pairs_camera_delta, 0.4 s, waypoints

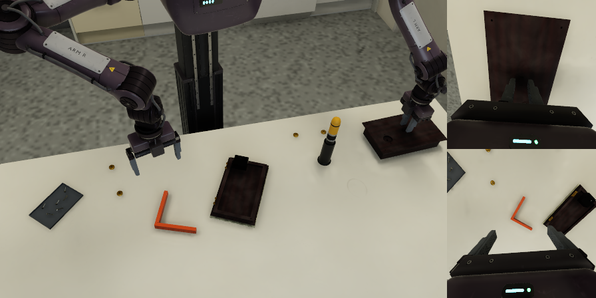R -182 36 1068, 1 64 77, 89 -36 29, 110. L 656 -85 1393, 1 64 77, 26 74 -62, 26. Base. Camera 1100, -1 -64 -77

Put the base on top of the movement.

L: position x=+0 y=+10 z=+11 rotation rx=+0.1 ry=-0.1 rz=+0.1 | base forward=+0 left=+0 turn_left=+0.0
